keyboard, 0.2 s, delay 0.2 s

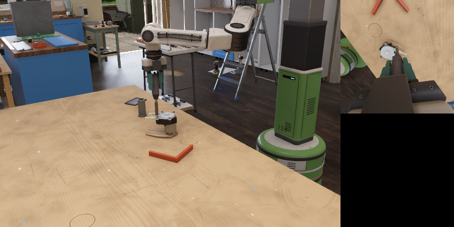R -79 408 1395, 0 100 -1, -94 0 -34, 32. Base. Camera 645, -1 36 93, 100 4 0

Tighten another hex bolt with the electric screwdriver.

> d1 f4 x32
